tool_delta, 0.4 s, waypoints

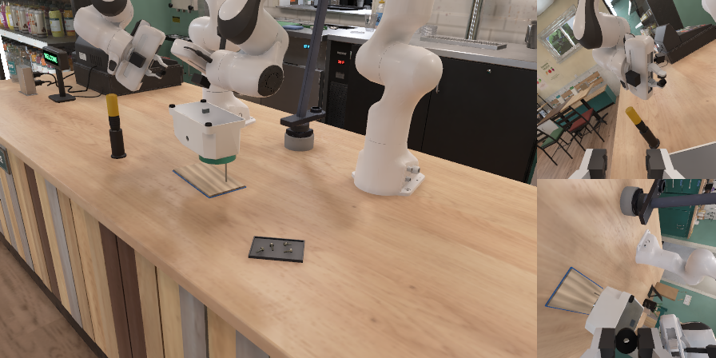R -323 286 1405, 86 49 -13, 50 -86 6, 16. L -188 217 1179, -71 0 71, 60 54 59, 30. Camera 547, 1 42 91, 100 -2 0

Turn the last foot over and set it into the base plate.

R375567549483478473484 L500500500500500500500
